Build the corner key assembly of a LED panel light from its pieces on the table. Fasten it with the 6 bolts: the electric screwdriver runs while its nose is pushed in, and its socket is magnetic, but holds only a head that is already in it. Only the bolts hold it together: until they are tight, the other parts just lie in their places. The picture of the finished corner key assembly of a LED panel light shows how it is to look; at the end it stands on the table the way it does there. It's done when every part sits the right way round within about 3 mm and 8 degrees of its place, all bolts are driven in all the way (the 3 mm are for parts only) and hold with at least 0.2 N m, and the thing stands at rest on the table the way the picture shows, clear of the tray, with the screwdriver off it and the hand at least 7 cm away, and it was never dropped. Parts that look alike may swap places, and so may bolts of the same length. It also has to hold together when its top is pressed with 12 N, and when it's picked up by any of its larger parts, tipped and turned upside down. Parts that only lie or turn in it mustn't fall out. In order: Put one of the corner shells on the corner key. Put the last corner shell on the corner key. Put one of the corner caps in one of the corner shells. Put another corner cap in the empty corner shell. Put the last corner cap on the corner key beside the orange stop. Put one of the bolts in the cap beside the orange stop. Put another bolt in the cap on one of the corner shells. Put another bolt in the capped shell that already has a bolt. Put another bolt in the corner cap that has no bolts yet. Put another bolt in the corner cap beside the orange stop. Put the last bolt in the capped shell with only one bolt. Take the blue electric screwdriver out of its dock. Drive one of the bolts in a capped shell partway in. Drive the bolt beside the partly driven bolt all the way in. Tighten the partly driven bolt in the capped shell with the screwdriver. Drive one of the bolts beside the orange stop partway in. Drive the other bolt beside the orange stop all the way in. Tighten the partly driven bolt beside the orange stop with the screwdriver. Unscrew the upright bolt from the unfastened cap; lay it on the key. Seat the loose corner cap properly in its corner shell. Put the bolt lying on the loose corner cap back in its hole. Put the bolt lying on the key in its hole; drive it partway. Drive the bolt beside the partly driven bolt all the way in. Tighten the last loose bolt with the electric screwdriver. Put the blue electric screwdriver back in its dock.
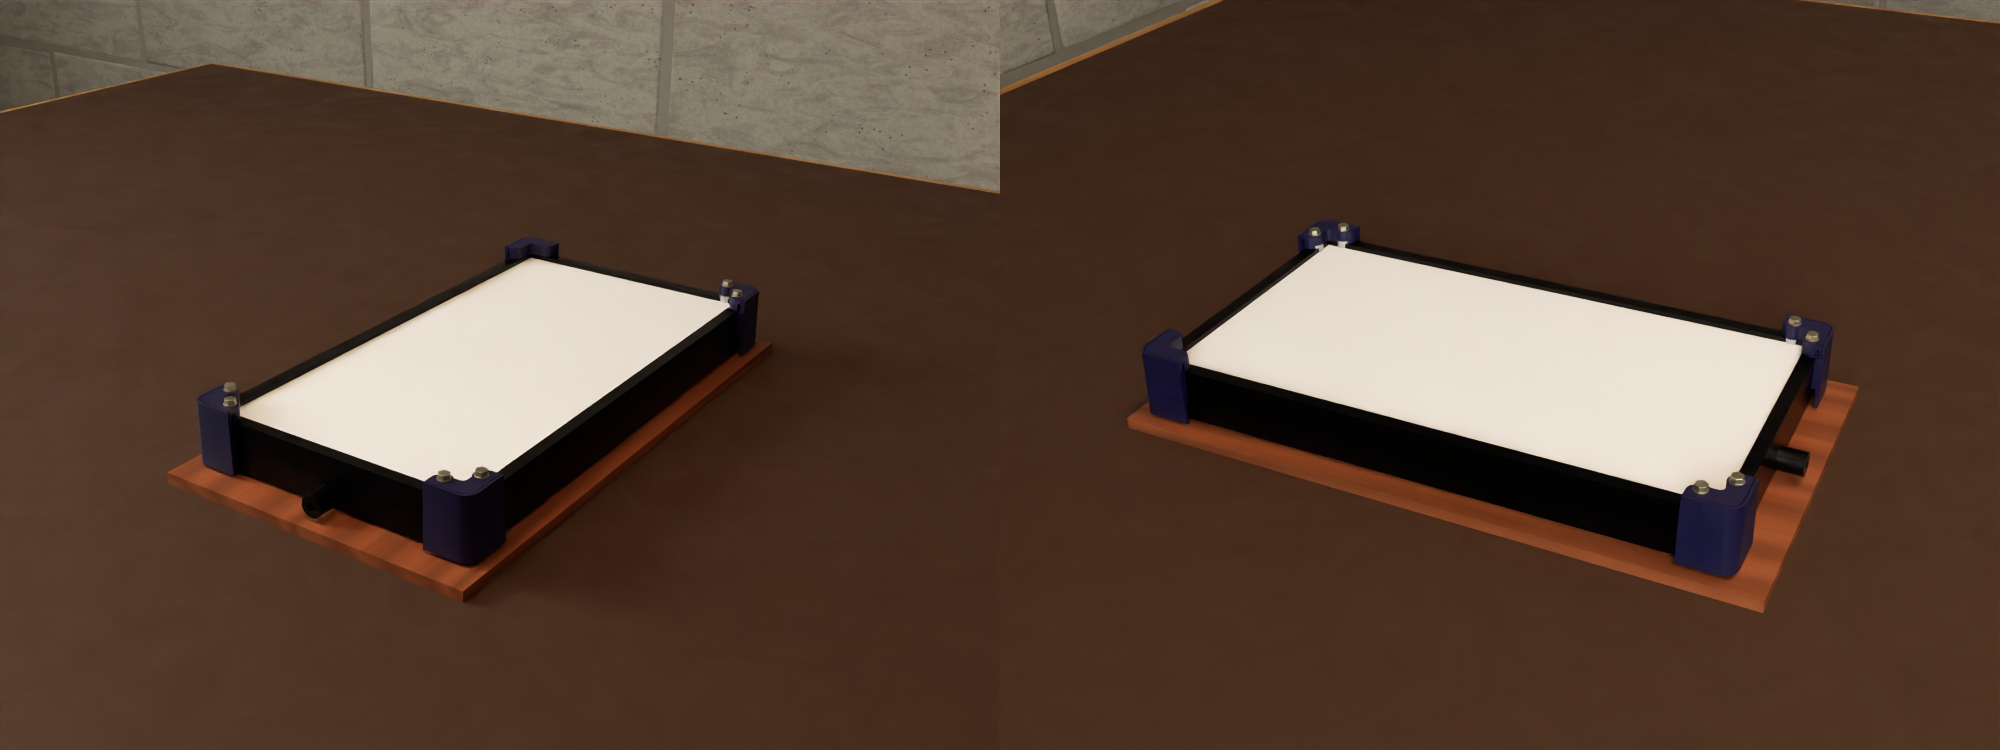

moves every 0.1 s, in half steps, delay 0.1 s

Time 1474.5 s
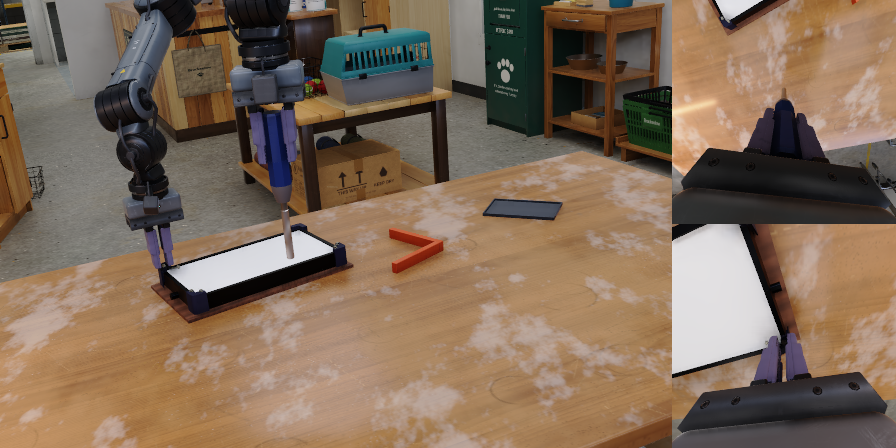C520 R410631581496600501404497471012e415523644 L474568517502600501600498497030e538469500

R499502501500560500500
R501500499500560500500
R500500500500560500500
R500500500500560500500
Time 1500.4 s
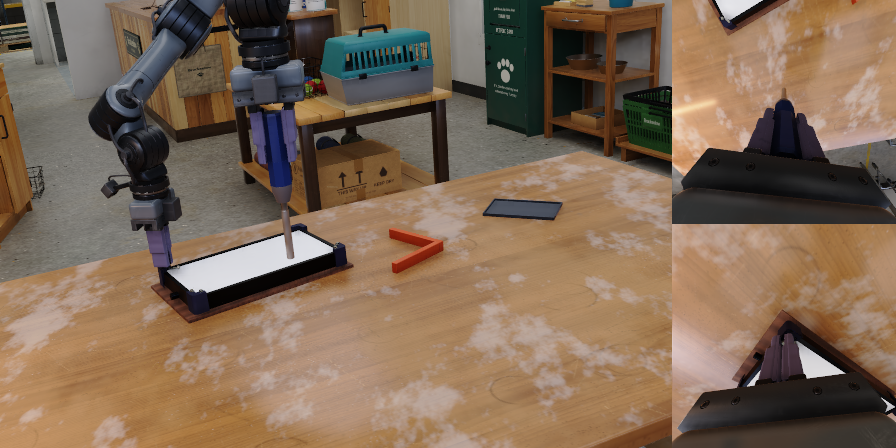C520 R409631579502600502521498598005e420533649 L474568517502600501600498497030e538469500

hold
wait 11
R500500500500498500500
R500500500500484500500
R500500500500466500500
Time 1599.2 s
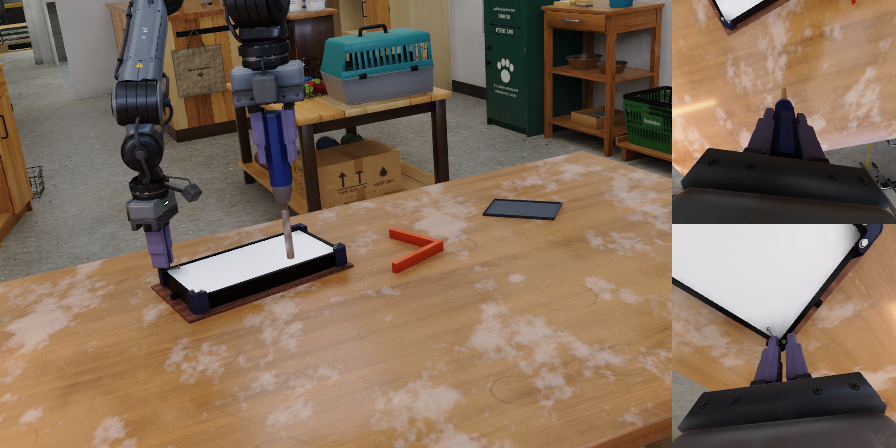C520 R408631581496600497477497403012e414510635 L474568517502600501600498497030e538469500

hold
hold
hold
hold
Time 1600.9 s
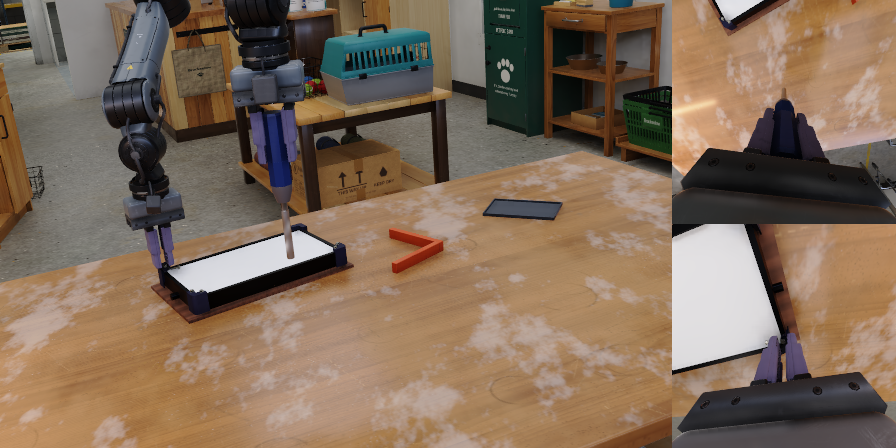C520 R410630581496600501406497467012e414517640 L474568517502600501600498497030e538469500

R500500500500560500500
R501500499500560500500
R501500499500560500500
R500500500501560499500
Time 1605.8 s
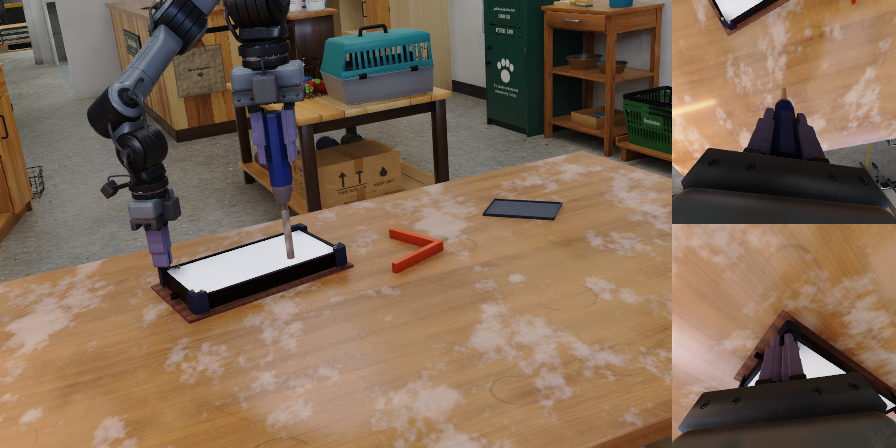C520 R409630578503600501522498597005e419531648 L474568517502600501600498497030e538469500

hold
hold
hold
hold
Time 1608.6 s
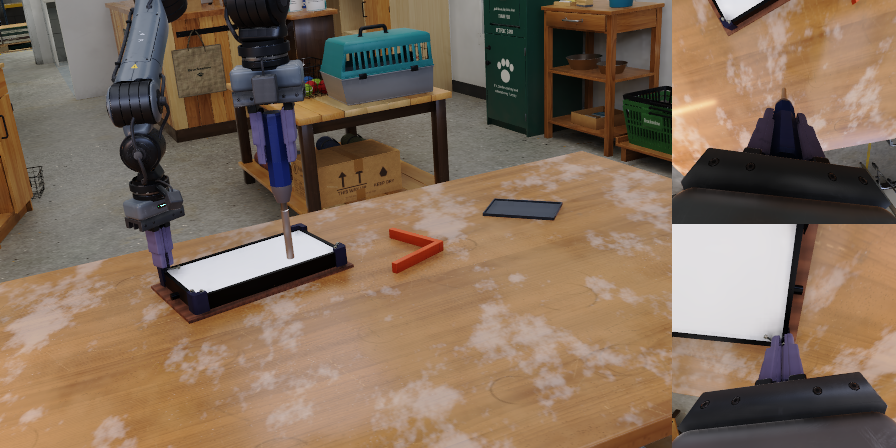C520 R409631582495600498446496416005e414513637 L474568517502600501600498497030e538469500

R501500499500430500500
R501500499500456500500
hold
R501500499500498500500
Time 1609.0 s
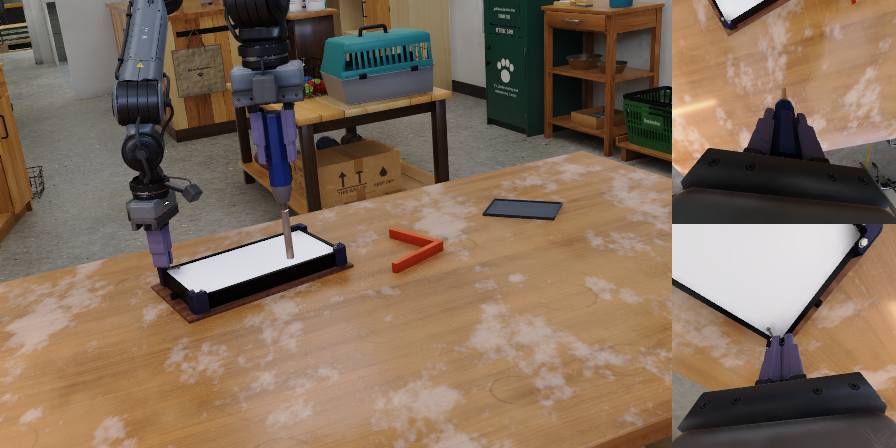C520 R408631581496600497477497403005e414510635 L474568517502600501600498497030e538469500

hold
R500500500500500500515
R500500500500500500507
hold
hold
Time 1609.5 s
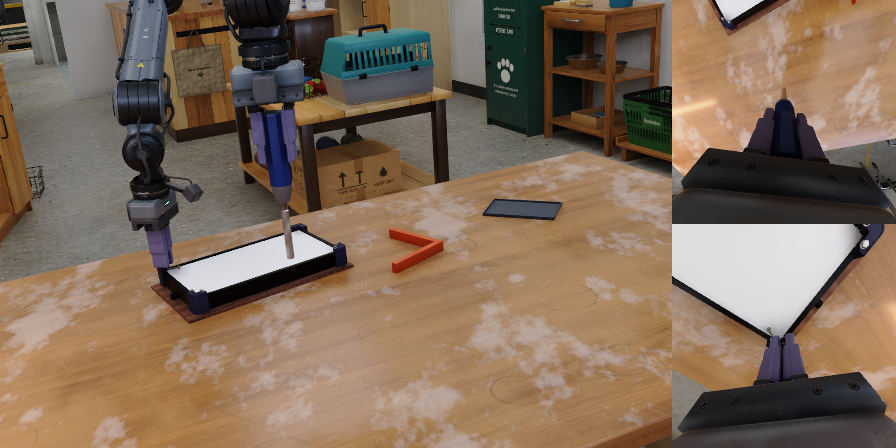C520 R409631581496600498478497403020e414510635 L474568517502600501600498497030e538469500

R499500499500502500497
hold
hold
hold
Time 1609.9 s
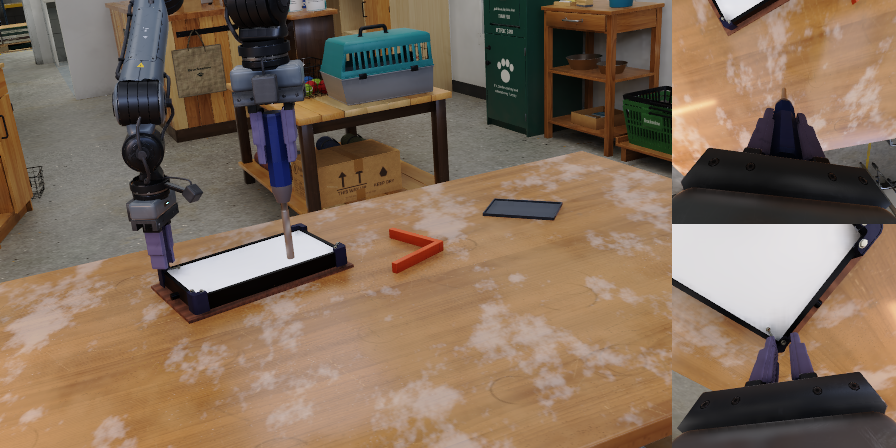C520 R409631581496600498477497403014e415510635 L474568517502600501600498497030e538469500

hold
R500500500500500500497
hold
hold
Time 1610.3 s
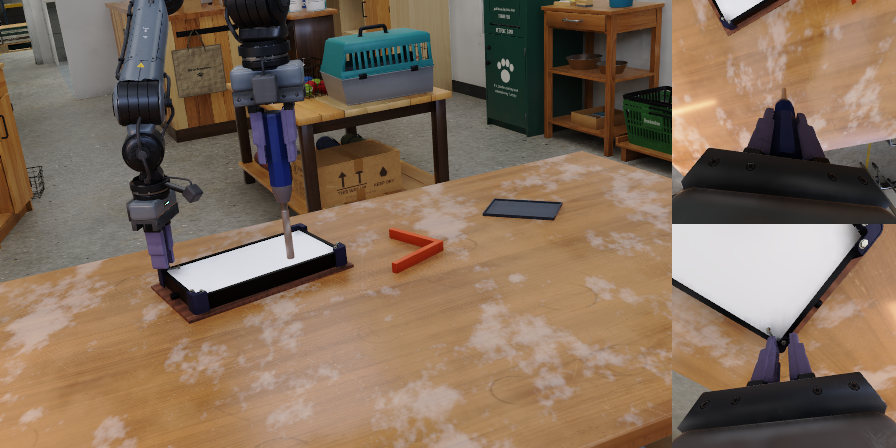C520 R409631581496600498477497403017e414510635 L474568517502600501600498497030e538469500

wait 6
R500500500500500500503
hold
hold
hold
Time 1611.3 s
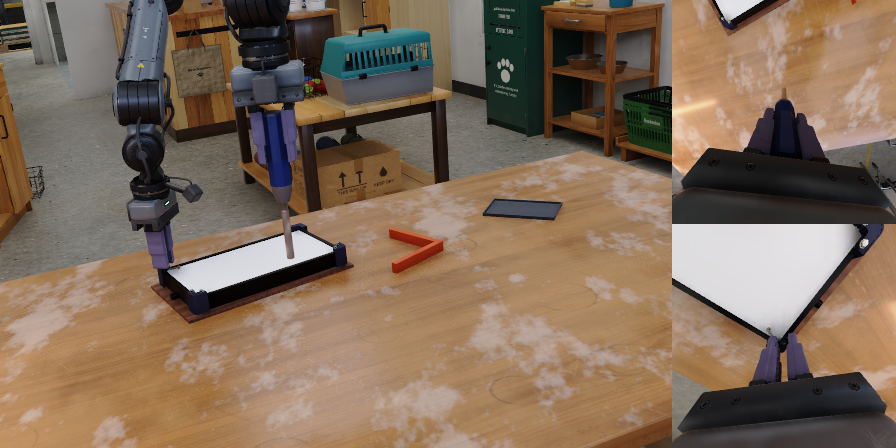C520 R409631581496600498477497403014e414510635 L474568517502600501600498497030e538469500

R500500500500500500503
R500500500500500500497
hold
hold
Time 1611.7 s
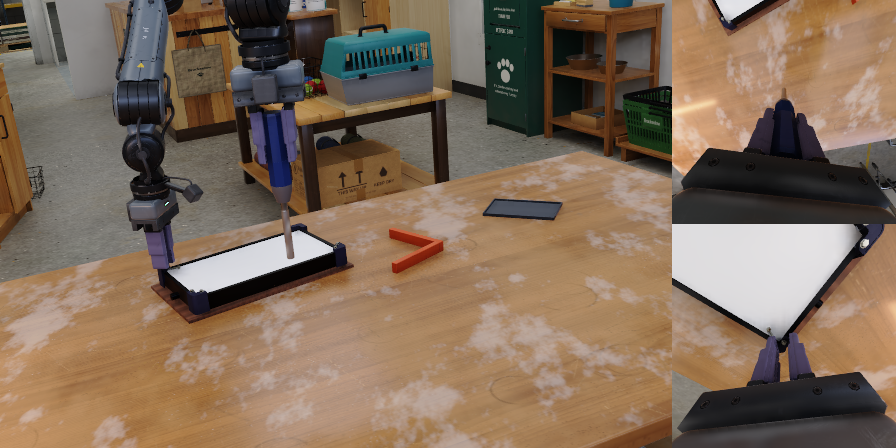C520 R409631582496600498477497403014e414510635 L474568517502600501600498497030e538469500

hold
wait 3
R499500499500498500503
hold
hold
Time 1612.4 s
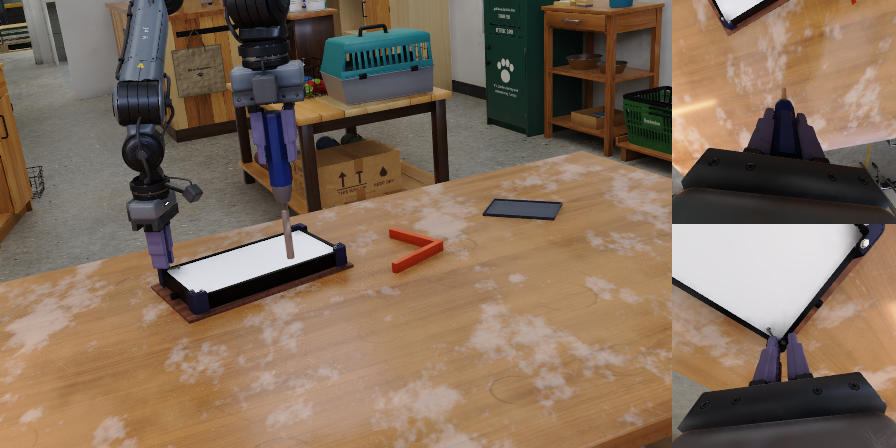C520 R408631581496600498478497403014e414510635 L474568517502600501600498497030e538469500

R500498500500514500497
R500498500500540500500
R500500500500556500500
R500500500500478500500
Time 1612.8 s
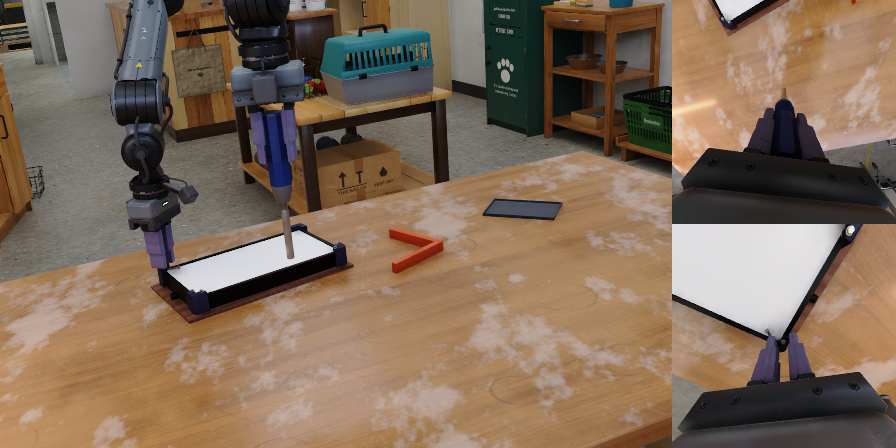C520 R409630581495600499454497411017e414512636 L474568517502600501600498497030e538469500

R500500500
hold
hold
hold
R500500500500500500518
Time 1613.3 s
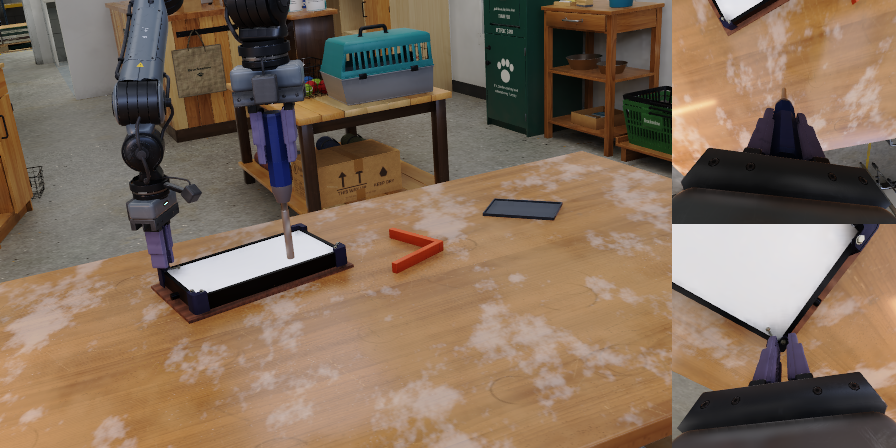C520 R409630582496600498474497404014e414510635 L474568517502600501600498497030e538469500

R500500500500496500500
R500500500500492500500
R500498497500492500500
R499498499500492500500
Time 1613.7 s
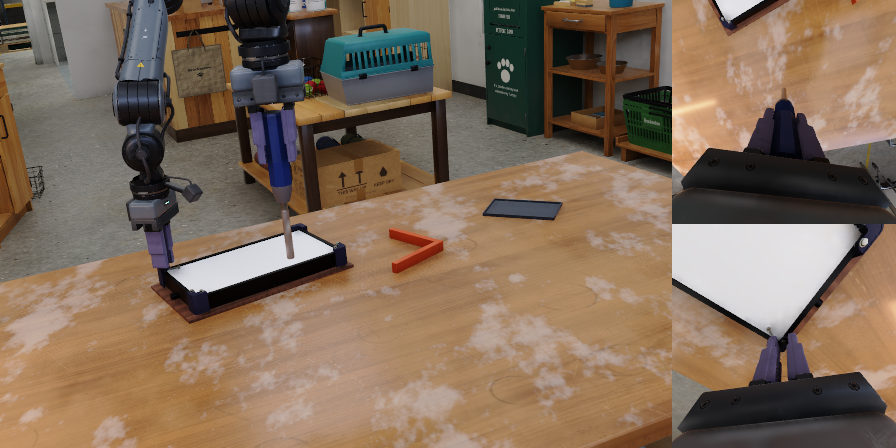C520 R409630581496600498478497403014e414510635 L474568517502600501600498497030e538469500

R499500499500492500500
R500500500500492500500
R500500500500492500500
R499500499500492500500
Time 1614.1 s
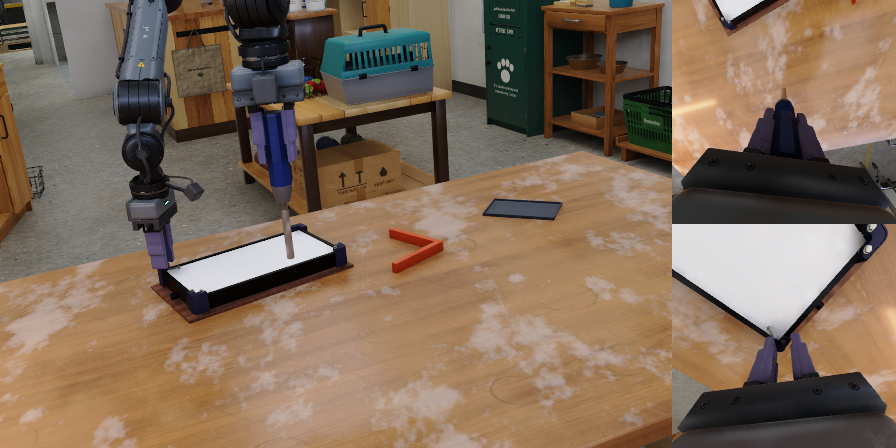C520 R408630581496600498483497401030e414509635 L474568517502600501600498497030e538469500

R499500499500494500500
hold
hold
hold
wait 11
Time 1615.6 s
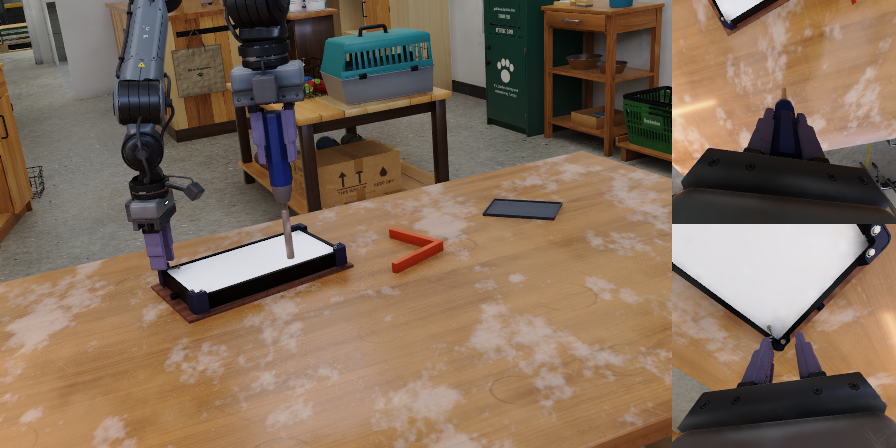C520 R408630581496600497487497401032e415509634 L474568517502600501600498497030e538469500

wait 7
R500500500500512500500
R500500500500536500500
R500500500500552500500
R500500500500556500500
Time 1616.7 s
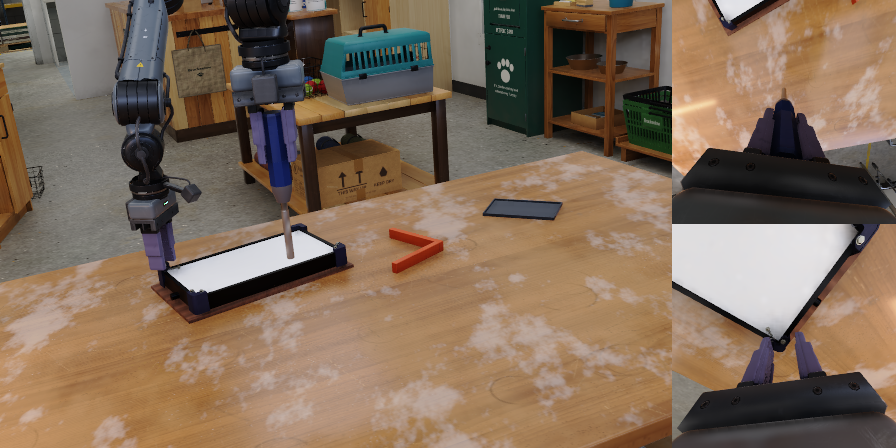C520 R409630582496600498464497407032e414511635 L474568517502600501600498497030e538469500

R500500500500556500500
R500500500500556500500
R500500500500556500500
R501500501500554500500
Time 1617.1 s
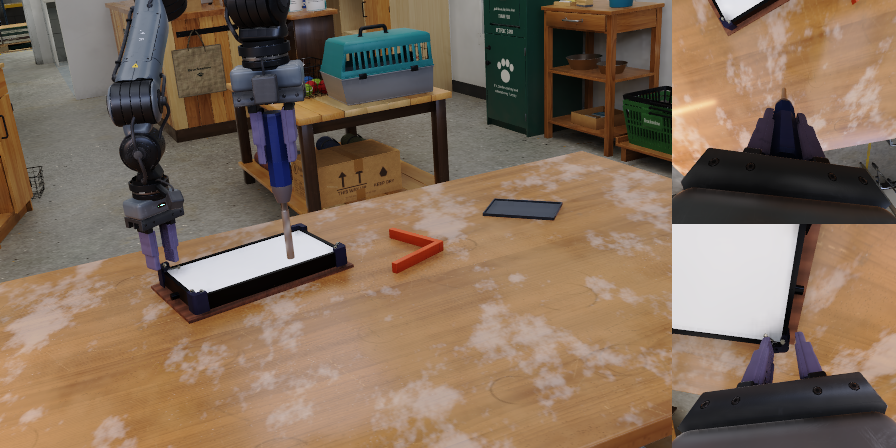C520 R409630581495600500428497431032e415514637 L474568517502600501600498497030e538469500

R500500500500554500500
R499500499499556499500
R500500500499556499500
R500500500500556500500
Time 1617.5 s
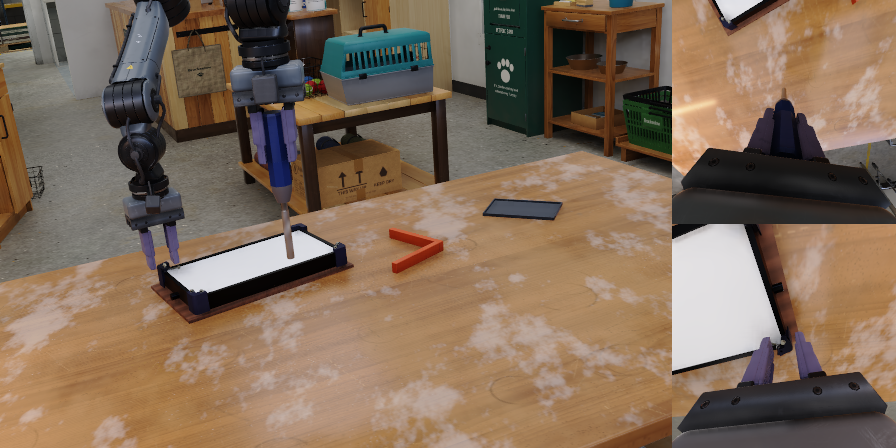C520 R410630581497600501406497467032e414517640 L474568517502600501600498497030e538469500

R500500500500556500500
R500500500501556499500
R500500500501554499500
R501500499500554500500
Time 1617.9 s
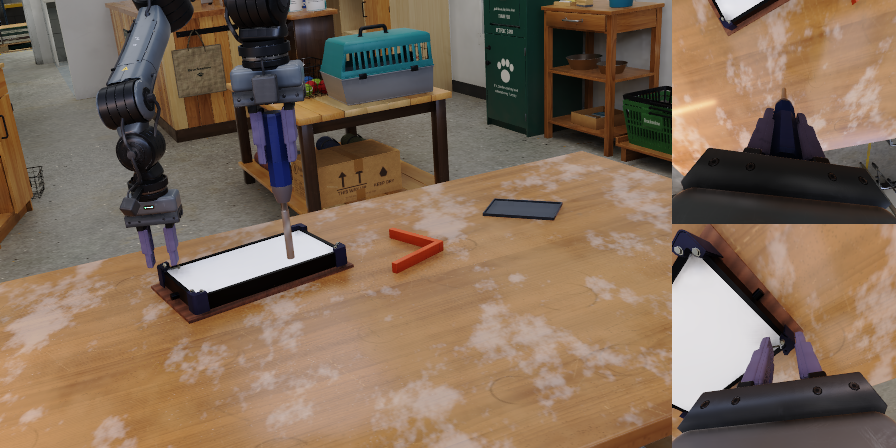C520 R410630581498600503400498510032e415520641 L474568517502600501600498497030e538469500

R500500500500556500500
R500500500500556500500
R499500499500556500500
R499500499500556500500
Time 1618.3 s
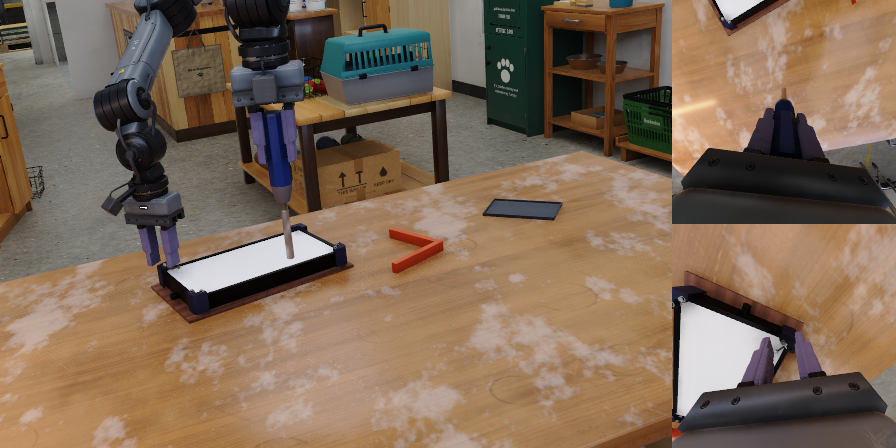C520 R410630580499600503414498551032e416522643 L474568517502600501600498497030e538469500

R500500500500554500500
R500500500500554500500
R499500499500556500500
R499500499500556500500
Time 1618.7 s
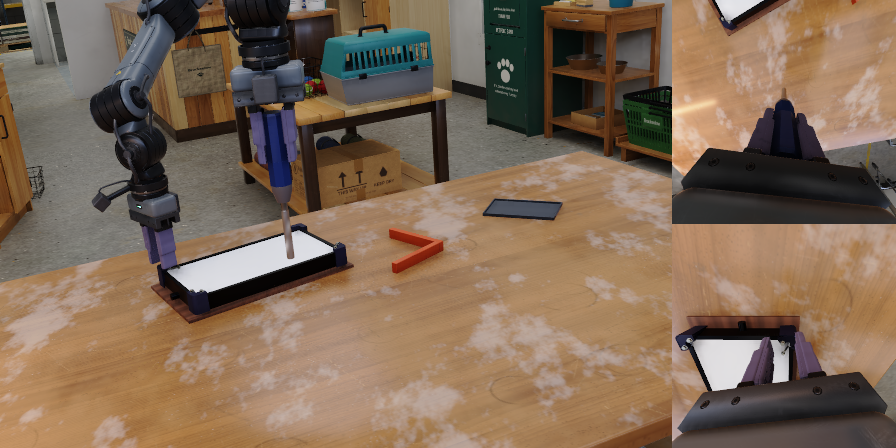C520 R410630579501600503443498582032e416525645 L474568517502600501600498497030e538469500

R501500499500556500500
R501500499500556500500
R501500499500554500500
R500500500500554500500
